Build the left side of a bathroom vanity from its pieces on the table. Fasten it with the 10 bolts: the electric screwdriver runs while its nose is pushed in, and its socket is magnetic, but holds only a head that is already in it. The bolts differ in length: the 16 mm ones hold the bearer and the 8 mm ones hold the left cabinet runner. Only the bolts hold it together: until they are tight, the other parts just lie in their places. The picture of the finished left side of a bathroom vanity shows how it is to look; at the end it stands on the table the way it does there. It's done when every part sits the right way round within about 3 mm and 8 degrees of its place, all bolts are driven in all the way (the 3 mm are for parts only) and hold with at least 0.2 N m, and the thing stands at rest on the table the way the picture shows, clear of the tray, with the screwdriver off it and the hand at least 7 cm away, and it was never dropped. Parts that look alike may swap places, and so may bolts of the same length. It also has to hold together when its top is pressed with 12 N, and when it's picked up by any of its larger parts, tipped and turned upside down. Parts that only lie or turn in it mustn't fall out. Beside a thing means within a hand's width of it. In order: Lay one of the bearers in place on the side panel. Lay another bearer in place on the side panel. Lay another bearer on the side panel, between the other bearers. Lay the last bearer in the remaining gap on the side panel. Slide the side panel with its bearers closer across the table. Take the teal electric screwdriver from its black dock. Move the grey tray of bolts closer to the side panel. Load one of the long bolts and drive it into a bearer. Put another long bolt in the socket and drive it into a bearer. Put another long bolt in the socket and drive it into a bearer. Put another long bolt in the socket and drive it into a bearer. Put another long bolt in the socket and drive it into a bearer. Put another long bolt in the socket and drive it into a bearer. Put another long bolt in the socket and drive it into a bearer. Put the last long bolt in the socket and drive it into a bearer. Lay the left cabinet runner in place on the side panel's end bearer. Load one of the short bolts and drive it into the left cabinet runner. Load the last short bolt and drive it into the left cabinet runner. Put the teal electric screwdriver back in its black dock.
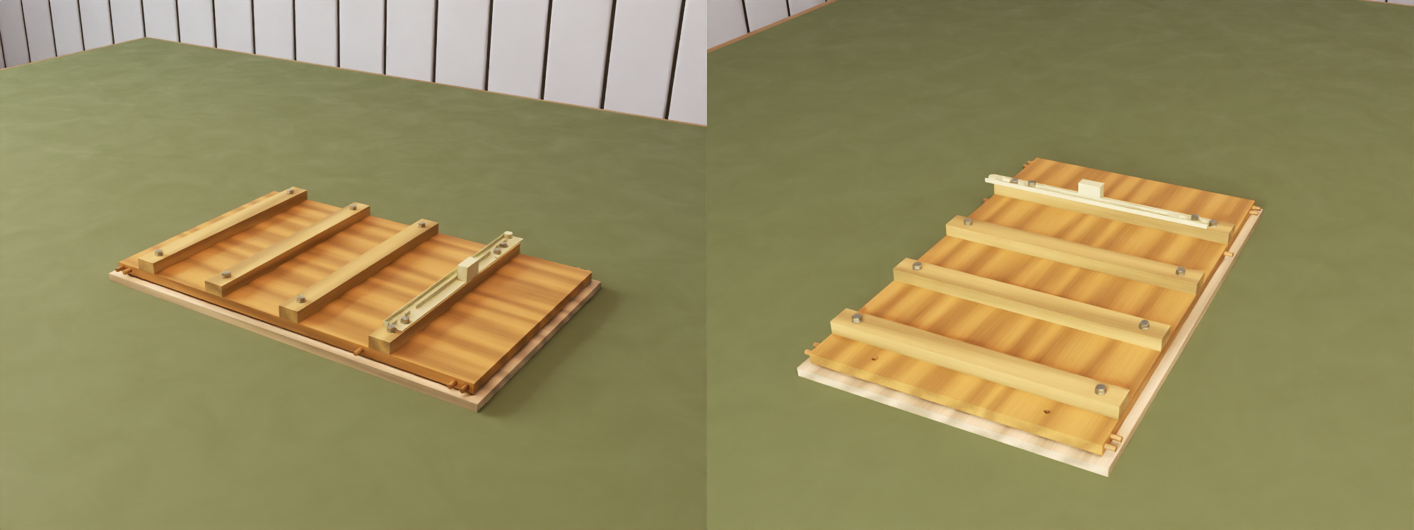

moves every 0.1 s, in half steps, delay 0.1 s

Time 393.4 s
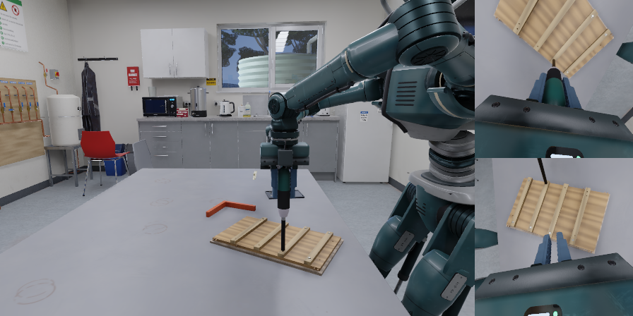C510 R532569482496580440400499506013e574504576 L528557431501600500600499493030e572473377

L500512500
hold
L500512500
hold
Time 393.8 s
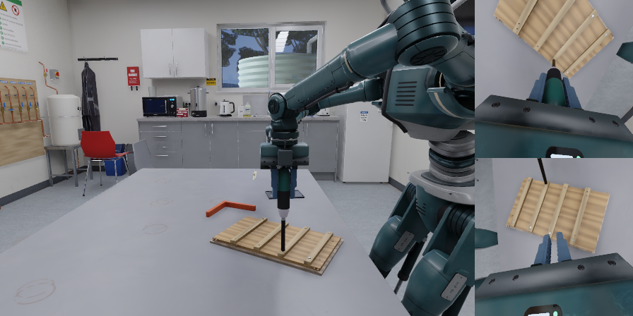C510 R532569482496580440400499506013e574504575 L528558431501600500600499493030e572473377

hold
L500512500
hold
hold
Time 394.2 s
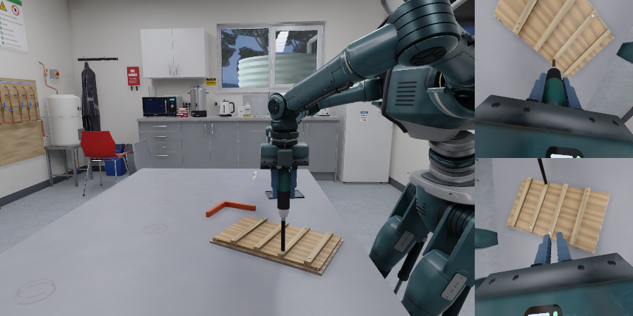C510 R532569482496580440400499506013e574504575 L528558431501600500600499493030e572473377

hold
L500512500
L502512499
hold
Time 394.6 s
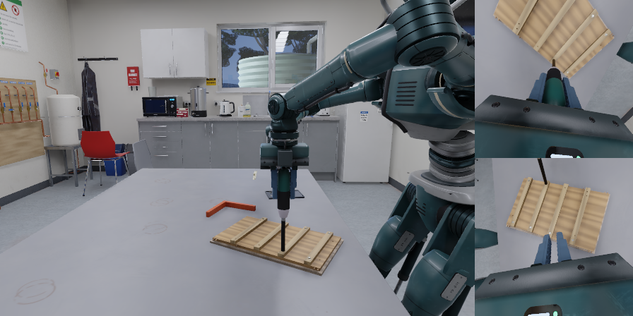C510 R532569482496580440400499506013e574504575 L528558431501600500600499493030e572473377

L500512500
hold
hold
hold
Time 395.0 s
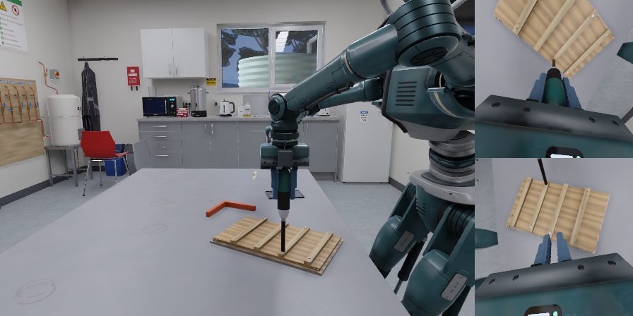C510 R532569482496580440400499506013e574504575 L528558431501600500600499493030e572473377

hold
hold
hold
hold
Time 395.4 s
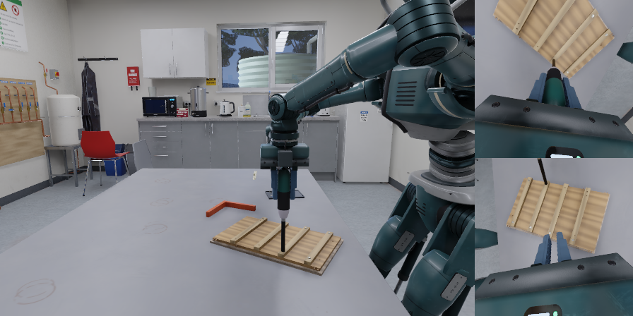C510 R532569482496580440400499506013e574504575 L528558431501600500600499494030e572473377

hold
hold
hold
hold
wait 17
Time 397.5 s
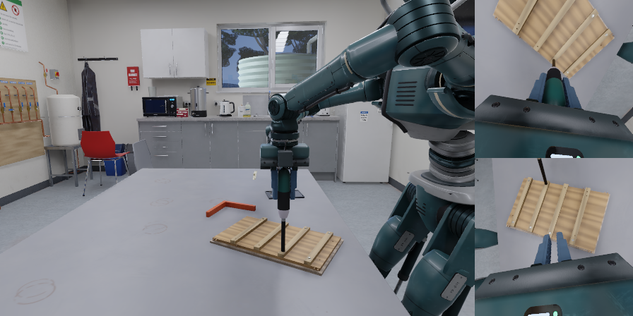C510 R532569482496580440400499506013e574504575 L528558431501600500600499493030e572473377

hold
hold
hold
hold
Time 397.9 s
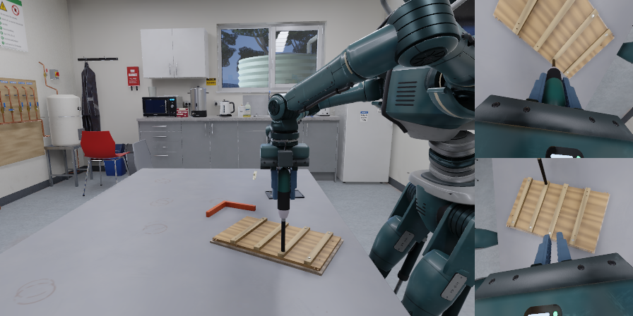C510 R532569482496580440400499506013e574504575 L528558431501600500600499493030e572473377

hold
hold
hold
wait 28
R500502500500500500487
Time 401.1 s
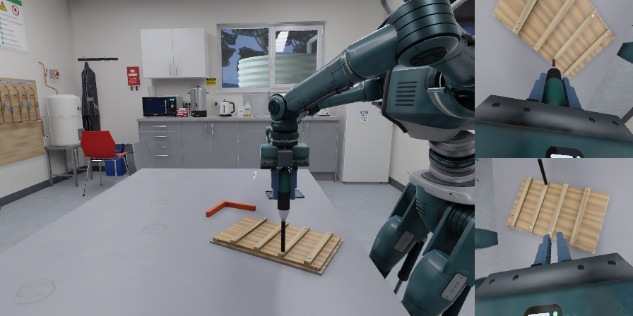C510 R532569482496580440400499506013e574504575 L528558431501600500600499493030e572473377

R499504507501502497500 L500508500
R498508521507506495500 L500502500
R499516542511512491500 L500498500
R502522565516520486500 L500498500
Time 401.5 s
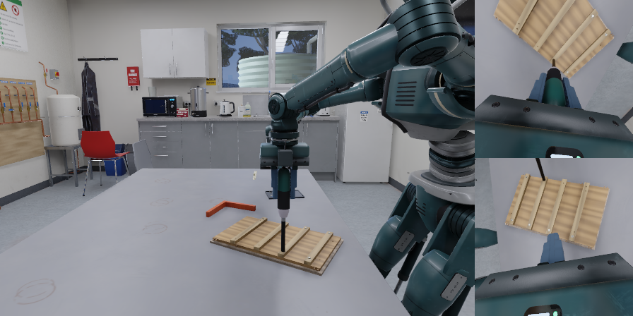C510 R532571487496582444401503511000e575503577 L528557431501600500600499493030e572473377

R503528582520524485500e512476527 L500498491509500500500
R501528587521526484500 L499500474522500499500
R504528588523526483500 L501500462532500499500
R507526591524528485500 L501502458536500497500
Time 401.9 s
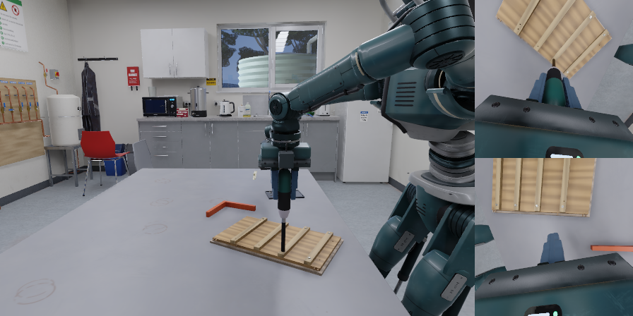C510 R533577505497591458405511530000e578499583 L528557426501599515600500493030e579477369

R507526595525528487500 L499504459535500495500
R509528599523528488500 L495506459537500495500
R510528598524528490500 L494506461534500498500
R512526597525530491500 L497504469527500501500
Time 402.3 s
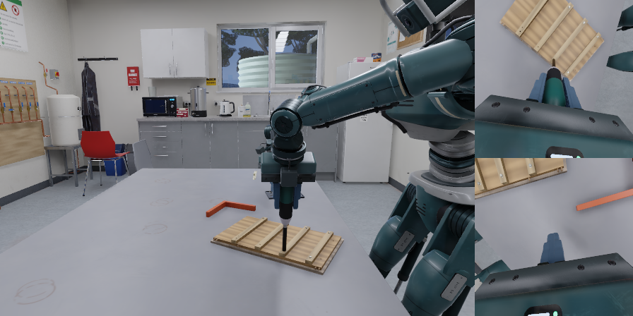C510 R534583526498597475416512552000e582496589 L528559417504591541600499493030e588484360

R513524595523530492500 L499502474522500501500
R510526592524530494500e513488514 L499504474521500497500
R507528585524528494500 L498498481
R505530581520526496500 L497492488498500501500
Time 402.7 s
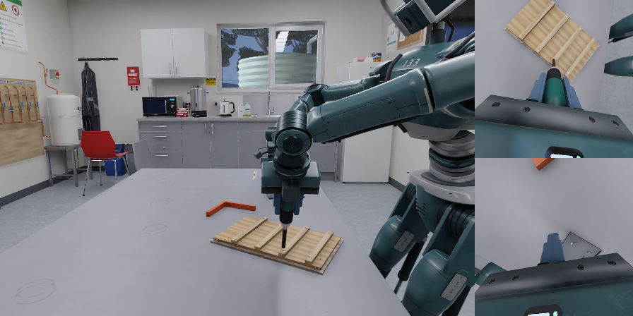C510 R536588546500600492430505571000e585494592 L527559412504585553600499493030e592487358

R504532564514518498500 L499480494481500502500
R501528537509510500500 L500470491468500501500
R498522514504504500500 L500464489461500502500
R497516503502502499500 L499460492458500503500e485458515
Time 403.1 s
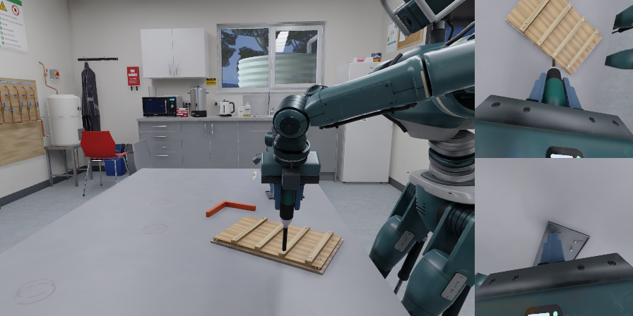C510 R536594556500600500437500578000e586496593 L527554410503594535600499493030e591482358

R497510499e493502494 L499456492456500504500
L498454490458500503500
L500462491466500502500
L501476493477500502500
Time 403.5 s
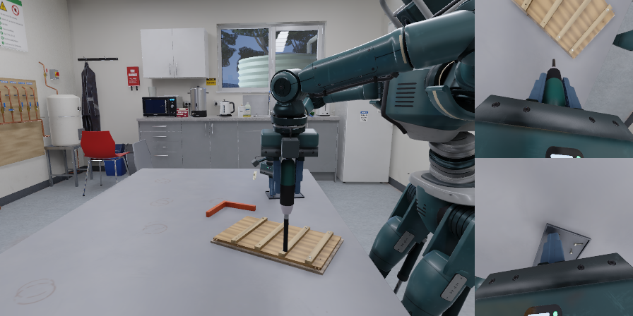C510 R536596555500600500438500578000e585497592 L527545408501600505600500493030e587473363

L500486496489500500500
hold
L500498500500500500500
hold
hold
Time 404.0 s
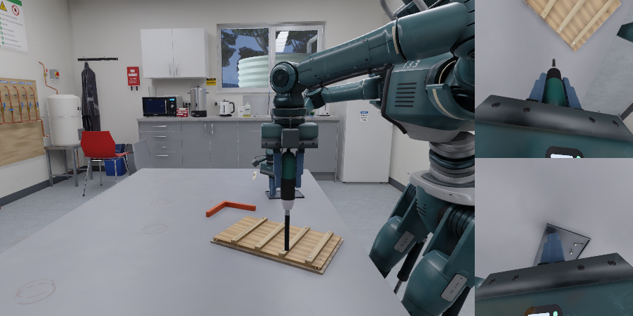C510 R536596555500600500438500578000e585497592 L527544407501600499600499493030e586472364

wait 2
R500502500
R502504499
R502506499
R503506501
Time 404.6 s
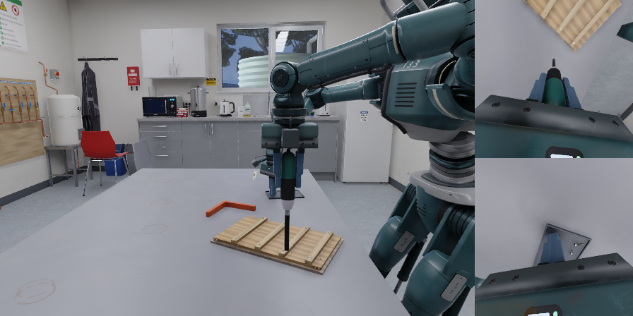C510 R536596555500600500438500578000e585497592 L527544407500600500600499493030e586472364

R504506505
R510506507
R514504511
R517504514
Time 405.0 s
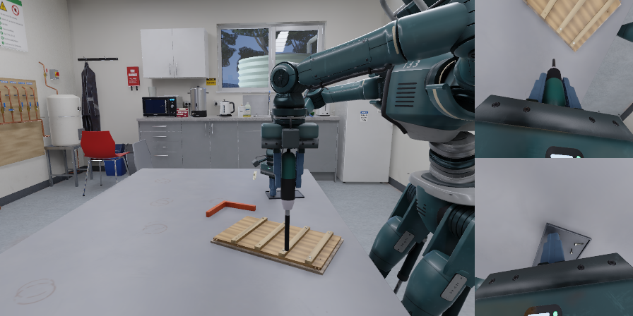C510 R537596556500600500438500578000e586497593 L527544407500600500600499493030e586472364

R514504511
R512502508
R509496505
R503486503
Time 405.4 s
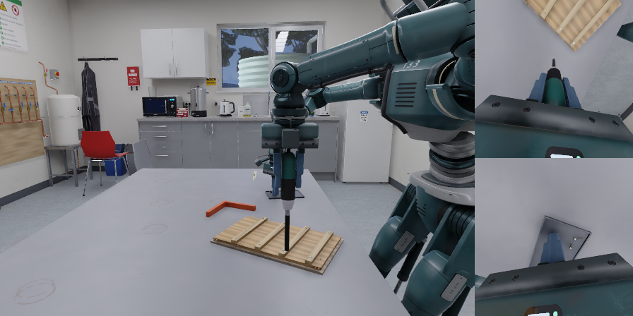C510 R540596558500600500438500578000e588496595 L527544407501600500600499493030e586472364

R503470501
R503460503
R504456505
R505458507
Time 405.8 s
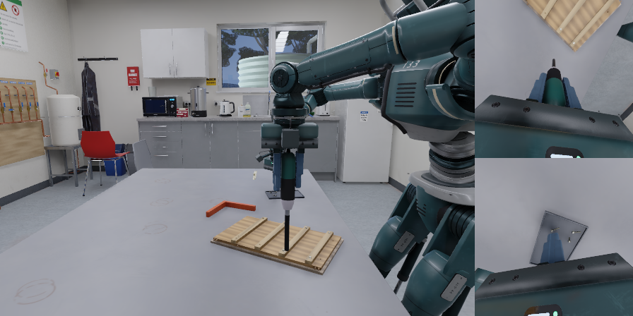C510 R540589559500600500438500578000e591492598 L527544407501600500600499493030e586472364

R504468505
R503478501
hold
hold
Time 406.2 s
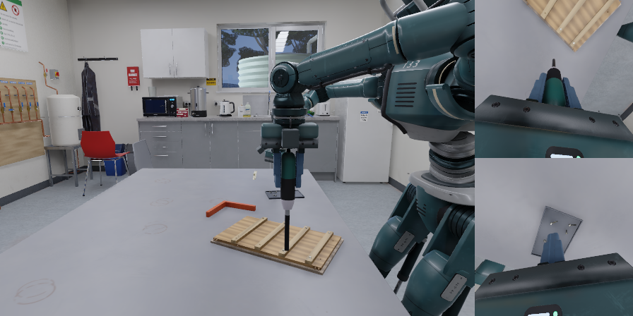C510 R541583559500600500438500578000e593490599 L527544407500600500600499493030e586472364

hold
hold
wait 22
R500500500500498500514
R497502499500488500509
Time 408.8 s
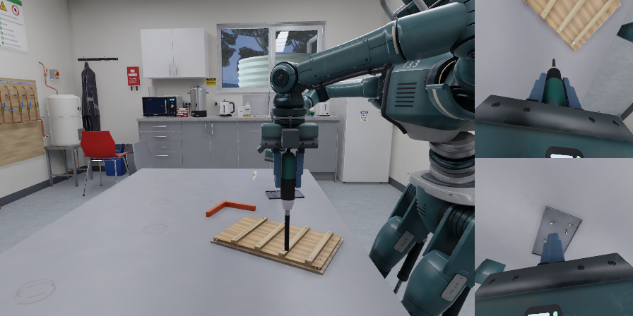C510 R541583559500600500437500578000e593490599 L527544407501600500600499493030e586472364

R497504499500476500500
R496506500500460500500
R494510501500446500500
R493512499500438500500e490500491
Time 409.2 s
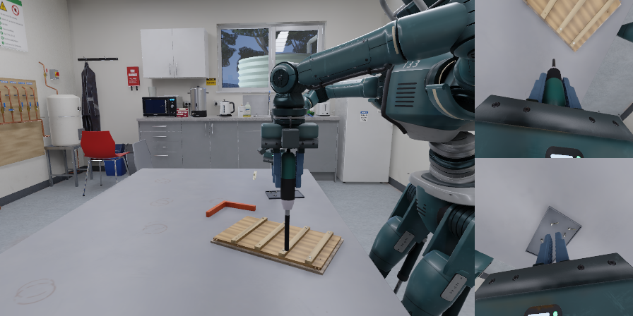C510 R540584559500600500418500557008e592491598 L527544407500600500600499493030e586472364

R494512501500434500500
R495512502500432500500
R495512502500432500500
R493510503500434500500
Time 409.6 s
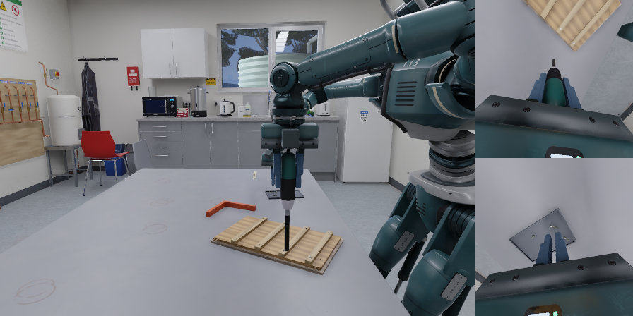C510 R539587560500600501400500510008e590492597 L527544407501600500600499493030e586471364

R493510503500434500500
R494510501500434500500
R494512501500434500500e493500494
R494512501498434501500
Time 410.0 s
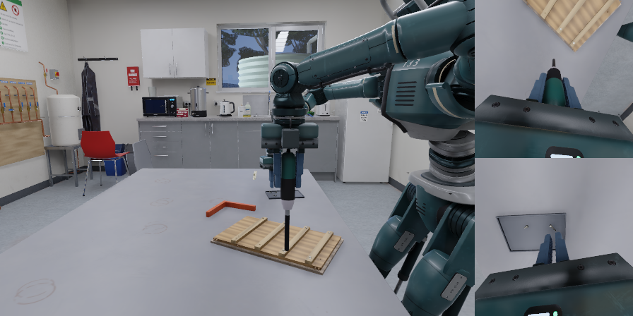C510 R537589560500600501408500461008e589493596 L527544407500600500600500493030e586472364

R495508502500440500500
R496506502500456500500
R498504501500472500500
R499502498
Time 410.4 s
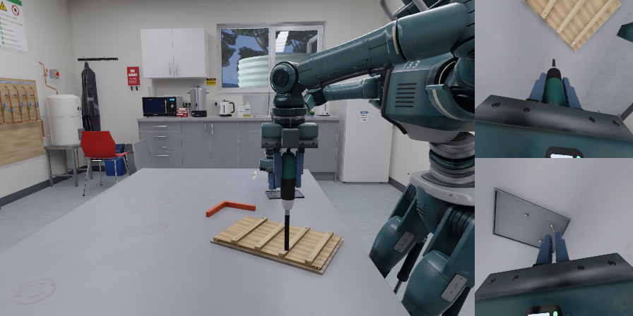C510 R536591561500600500427500432008e588494595 L527544407500600500600500493030e586472364

R500500500500496500500
R500500500
hold
hold
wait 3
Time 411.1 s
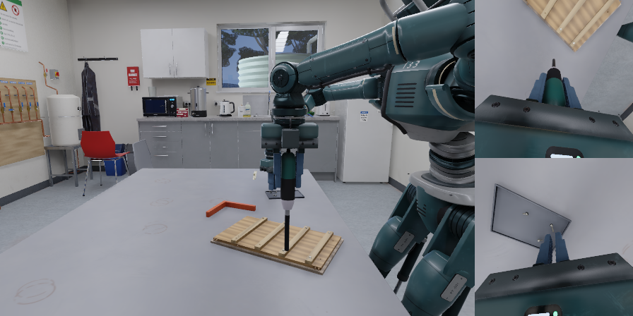C510 R536591560500600501428500431008e588494595 L527544407501600500600499493030e586472364

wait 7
R502508499
R504518498
R503524497
R503526497
R501520497
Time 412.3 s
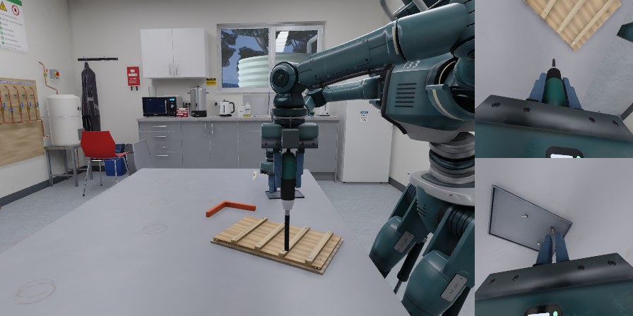C510 R537595560500600501428500431008e587496594 L527544407500600500600499493030e586472364

R500514500
R500508500501502502500
R500506500
R500504500500500500500
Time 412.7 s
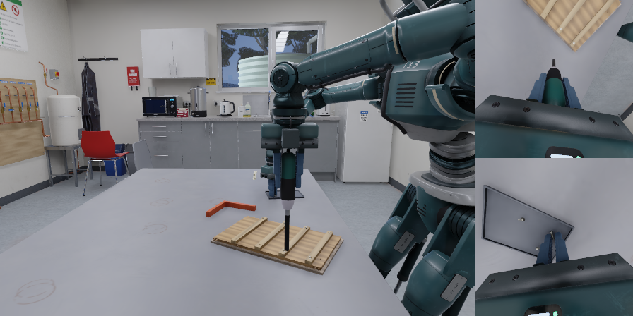C510 R537598560499600501427500431008e587498593 L527544407500600500600499493030e586472364

hold
hold
R503504501500500500492
hold
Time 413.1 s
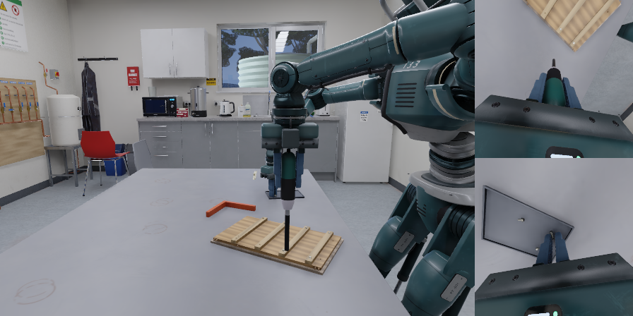C510 R537598560499600501428500431008e587498593 L527544407500600500600500493030e586472364

R500504500
hold
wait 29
R500502500 L500498504502500499500
R501492502 L499496513511500500500
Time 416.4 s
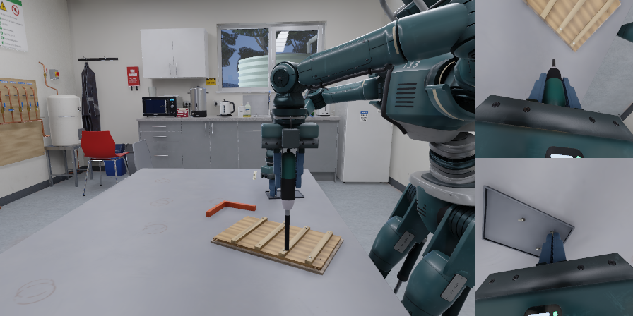C510 R537598560500600501428500431002e587498593 L527544407501600500600499493030e586472364

R500476500 L499492527522500499500
R498456496498502501500 L500488539536500497500
R499448483496502500500e506470508 L498484551547500497500
R499452459491506500500 L493482558553500496500
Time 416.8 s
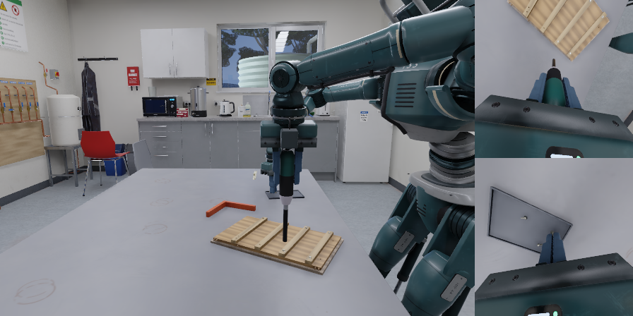C510 R537591559499600500427499432002e588493595 L527542414502598520600499493030e588476361

R496464432487512501500 L490480561555500496500
R487476412483516501500 L493480560553500496500e500522496
R483482401478516501500 L496482556551500497500
R484482398477516502500 L498490549542500497500
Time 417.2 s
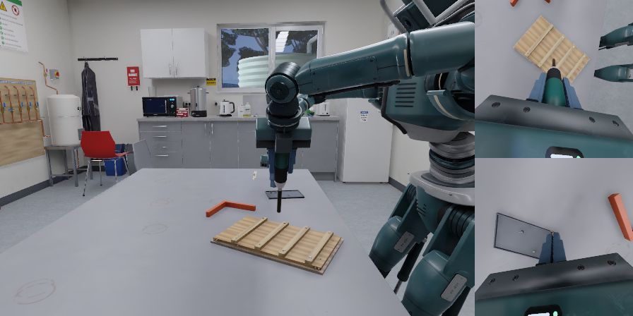C510 R535584543498599489421492439002e584492592 L525538428505582557600499492030e588481360

R490482397478518499500 L499502542530498498500
R491478399478518499500 L500508530515500500500
R489480400478516499500 L504510518
R491482399478516499500e474508466
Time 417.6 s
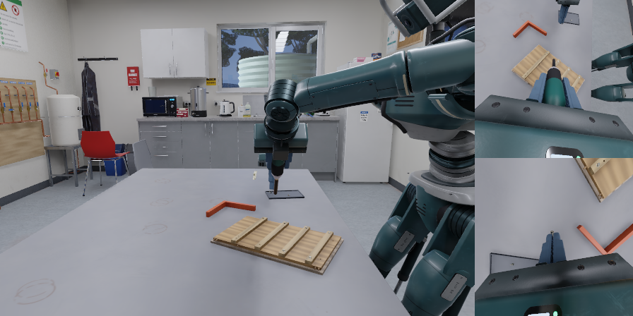C510 R533580521496596473414483452002e579495585 L525538435506570571600500492030e587485361

R491482395477518497500 L501500502
R492480392477516497500
R490480393477516497500
R487480396479516496500
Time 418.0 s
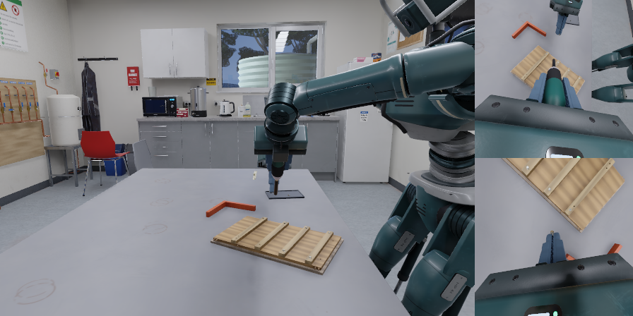C510 R531576498494591458408479466002e573497576 L525539436506570571600500492030e587485361

R484478398478514494500
R483478401478514494500e477514449
R486480412481514495500 L500498500502500499500
R489486435485510496500
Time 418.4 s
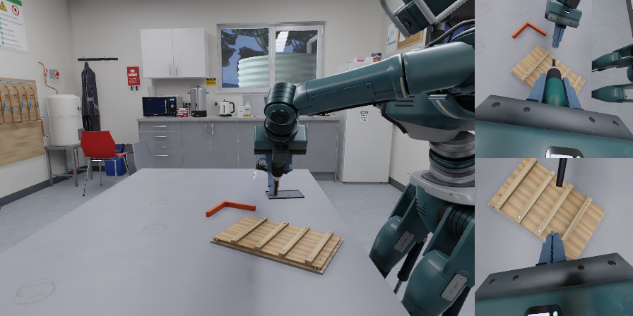C510 R527571476493583445404478480002e568501565 L525539436506570571600500492030e587485361

R493494459490506498500
R497500484
R498500496498500501500
hold
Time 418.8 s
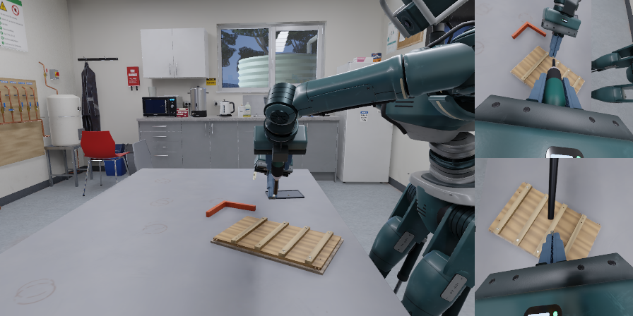C510 R526570468492580440403479485002e568502562 L525539436506570571600499492030e587485361

hold
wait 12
L499500503
L497502508
L493504514
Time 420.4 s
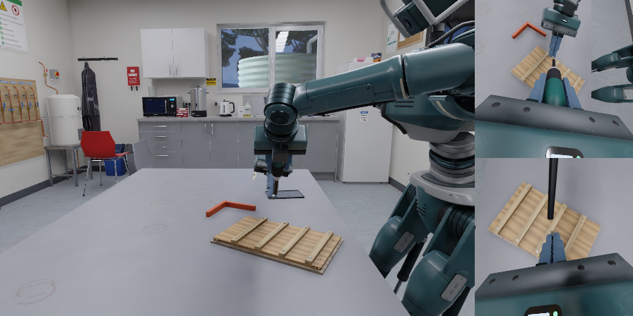C510 R526570468492580440403479485002e568503562 L525539437506570571600499492030e586485361

L492508517
L494508516
L496506511
L499504507
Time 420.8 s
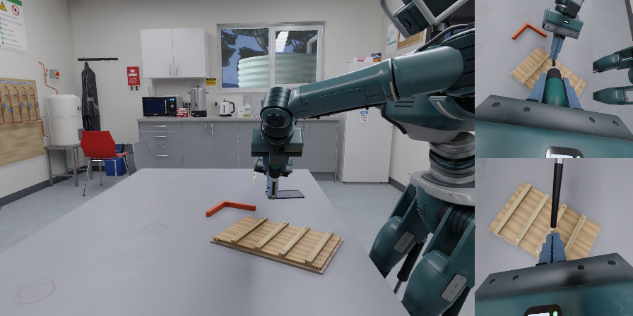C510 R526570468492580440403479485002e568503562 L523541440506570571600499492030e584486363

L502504505e497494503
L502504505
R500496500 L502500504
L503498503
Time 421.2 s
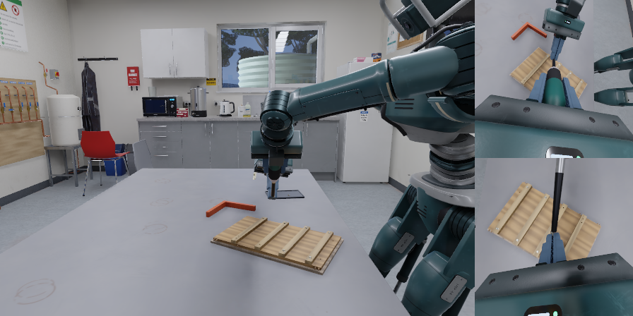C510 R526570468492580440403479485002e567503562 L524542441506570571600499492030e583485364

L505500502
L505502502
L505504502
R502500499498506495500
